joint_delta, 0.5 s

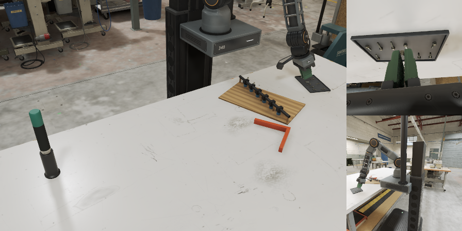R joints -22 46 114 -89 -13 40, 475 211 44, 23 34 -91, -94 33 -11, 6. Torso joints 525. Base. Camera 1317 -970 732, -71 41 -57, 50 86 -1

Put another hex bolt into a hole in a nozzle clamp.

R512515469654806239494 B500500500
